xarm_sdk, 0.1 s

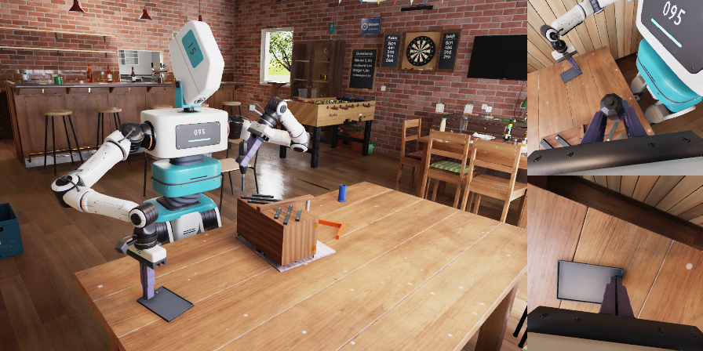R 456 -372 778, -1 0 -100, -98 -21 1, 2. L 302 93 1088, -14 -55 -82, -97 25 0, 34. Base. Camera 1385 -744 1457, -72 63 -30, 65 76 4
right.set_servo_cartesian([456.3, -372.0, 778.2, 179.3, -0.1, -77.9])
right.set_gripper_position(11)
left.set_servo_cartesian([302.0, 92.9, 1088.1, -179.8, -34.9, -104.9])
left.set_gripper_position(227)
base.move(0.0, 0.0, 0.0)

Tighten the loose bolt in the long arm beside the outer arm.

right.set_servo_cartesian([458.2, -371.0, 773.2, 179.9, 0.0, -77.8])
right.set_gripper_position(0)
left.set_servo_cartesian([302.8, 92.2, 1086.1, -179.9, -35.0, -104.8])
left.set_gripper_position(161)
